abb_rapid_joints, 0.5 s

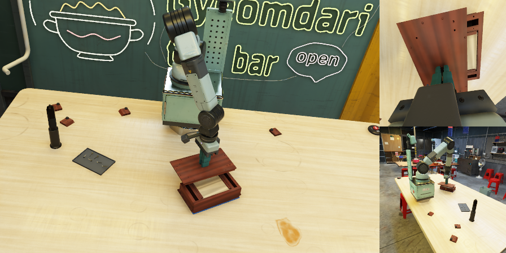R joints 13 45 32 122 -53 28 -58, 385 65 880, -1 0 -100, 87 49 0, 7. Camera 1511 -36 1917, -79 2 -61, -4 99 9
MoveAbsJ [12.8,44.6,32.4,122.5,-52.6,28.0,-58.2], vmax, fine, tool0;
g_MoveTo 7.4;

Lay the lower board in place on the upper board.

MoveAbsJ [11.9,46.0,30.5,122.2,-54.7,26.8,-58.2], vmax, fine, tool0;
g_MoveTo 0.0;
